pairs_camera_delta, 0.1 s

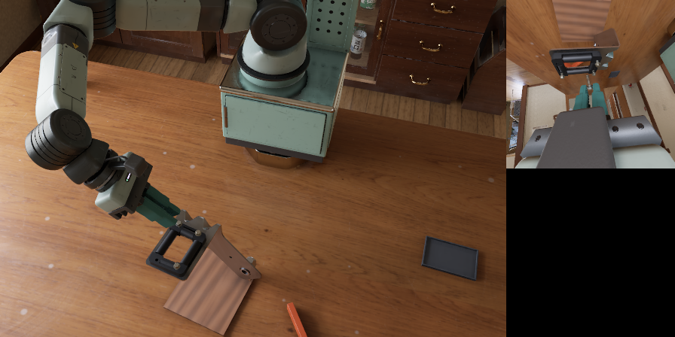R -145 81 898, 66 56 51, 19 -77 60, 11. Camera 1002, 1 -64 -77

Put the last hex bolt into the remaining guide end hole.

position x=-32 y=+6 z=-2 rotation rx=-1.1 ry=+8.0 rz=+6.4 grip=-11
